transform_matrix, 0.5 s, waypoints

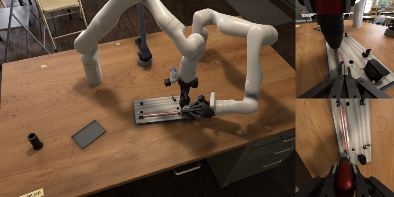R 463 48 167, 0 -1 -100, -94 34 0, 33. L 464 84 40, -47 -78 -41, -86 51 0, 0. Camera 1155 -357 1109, -60 20 -77, 31 95 0
right matrix: -0.338 -0.941 -0.005 0.463 -0.941 0.338 -0.008 0.048 0.009 0.002 -1.000 0.167; gripper: 0.033
left matrix: -0.208 -0.858 -0.470 0.464 -0.353 0.514 -0.782 0.084 0.912 0.003 -0.409 0.040; gripper: 0.000

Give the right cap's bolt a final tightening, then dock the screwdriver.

right matrix: -0.338 -0.941 -0.003 0.464 -0.941 0.338 -0.006 0.049 0.006 0.000 -1.000 0.188; gripper: 0.023
left matrix: -0.206 -0.856 -0.474 0.463 -0.351 0.517 -0.781 0.083 0.913 0.005 -0.407 0.041
